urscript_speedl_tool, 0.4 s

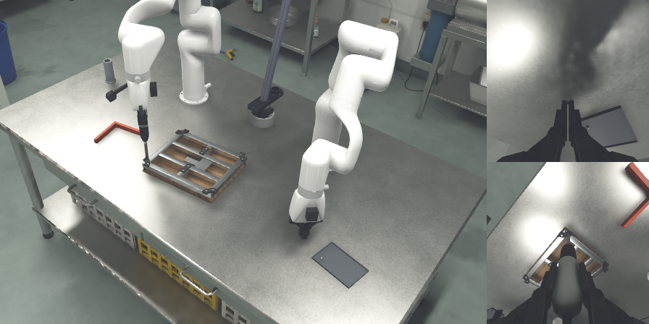R -304 989 1357, -1 100 -1, -16 1 99, 31. L 232 1182 1032, -2 99 -16, 99 4 13, 2. Camera 1989, 2 66 75, 100 -3 0

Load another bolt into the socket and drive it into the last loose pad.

speedl(in_tool([0.000, 0.000, -0.073, 0.00, 0.00, 0.00]), a=5) # right
rq_move(255) # right
speedl(in_tool([0.137, -0.117, -0.062, 0.42, 0.78, -0.54]), a=5) # left
rq_move(255) # left
